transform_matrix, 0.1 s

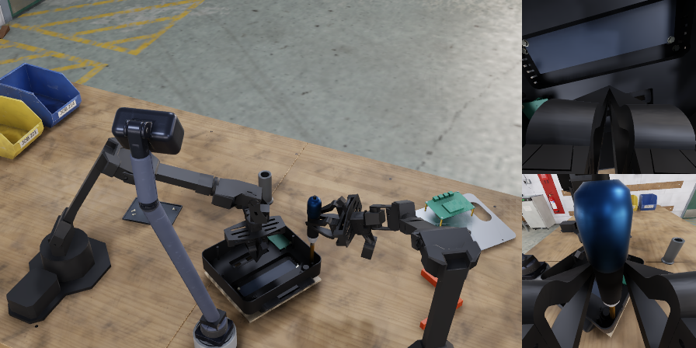R 290 -123 194, -9 94 -33, 100 9 -1, 29. L 244 12 54, 0 2 -100, -71 71 1, 0. Camera -810 -521 1282, 70 34 -63, 42 -91 -2
right matrix: -0.026 0.995 -0.091 0.290 0.327 0.095 0.940 -0.123 0.945 -0.005 -0.328 0.194; gripper: 0.029
left matrix: -0.705 -0.709 -0.004 0.244 -0.709 0.705 0.016 0.012 -0.008 0.014 -1.000 0.054; gripper: 0.000

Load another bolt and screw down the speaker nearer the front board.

right matrix: -0.031 0.995 -0.092 0.289 0.327 0.097 0.940 -0.123 0.945 -0.001 -0.328 0.194; gripper: 0.024
left matrix: -0.706 -0.708 -0.005 0.244 -0.708 0.706 0.016 0.012 -0.008 0.014 -1.000 0.054
